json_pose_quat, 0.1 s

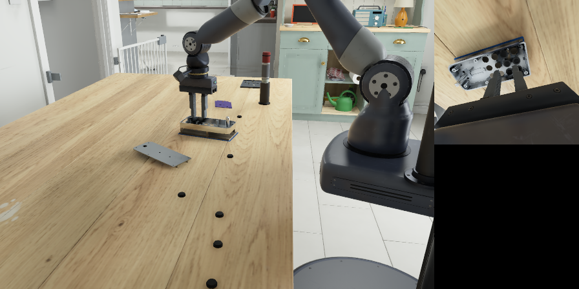R 599 -3 61, 0 0 -100, 99 11 0, 26. Base. Camera -5 991 429, 44 -81 -38, -88 -47 0
{"arm": {"position": [0.599, -0.003, 0.061], "rotation": [0.001, 0.668, 0.744, -0.001], "gripper": 0.026}, "base": [0.000, 0.000, 0.000]}

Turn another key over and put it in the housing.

{"arm": {"position": [0.592, -0.030, 0.069], "gripper": 0.030}}
